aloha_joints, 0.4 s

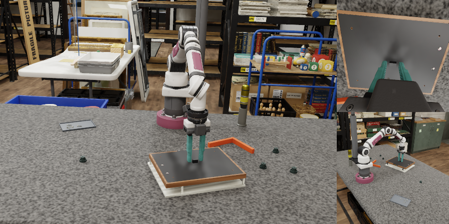R joints -9 53 72 -16 65 -28, 495 85 65, -1 1 -100, 33 -94 -1, 30. Camera 1596 27 608, -94 -3 -33, -5 100 4
[-0.161, 0.930, 1.255, -0.286, 1.138, -0.488, 0.38]

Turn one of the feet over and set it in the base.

[-0.161, 0.899, 1.259, -0.297, 1.170, -0.498, 0.38]
